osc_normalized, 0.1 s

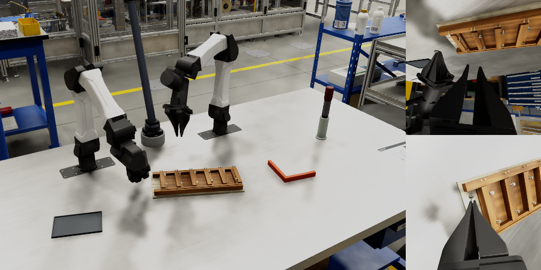R 267 -143 70, -9 58 -81, 41 77 50, 2. L 233 1 149, 48 -38 -79, 72 68 11, 14. Camera 1417 -640 873, -75 47 -48, 52 85 2

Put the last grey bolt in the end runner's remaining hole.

[-0.051, 0.079, 0.045, 0.050, 0.126, -0.097, 1.00, -0.064, -0.020, 0.026, -0.041, -0.022, -0.013, 0.63]
